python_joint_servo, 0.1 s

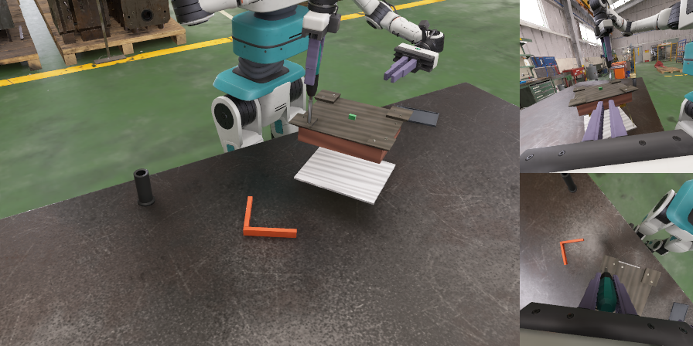R joints 103 56 -85 106 -76 106 -150, 412 -277 325, -7 -2 -100, -39 92 0, 27. L joints 27 42 -35 90 -51 65 -84, 448 70 222, -1 -99 -14, -100 0 0, 13. Torso joints 405. Base. Camera 1045 -1125 802, -56 58 -59, 72 69 0
right.servo_j([1.798, 0.981, -1.489, 1.859, -1.329, 1.852, -2.624])
right.gripper.move(0.027)
left.servo_j([0.464, 0.729, -0.606, 1.572, -0.897, 1.140, -1.473])
left.gripper.move(0.013)
torso.move(0.405)
base.move(0.000, 0.000, 0.000)

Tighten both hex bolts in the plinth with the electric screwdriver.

right.servo_j([1.796, 0.990, -1.491, 1.855, -1.319, 1.840, -2.363])
right.gripper.move(0.000)
left.servo_j([0.464, 0.728, -0.607, 1.570, -0.897, 1.141, -1.474])
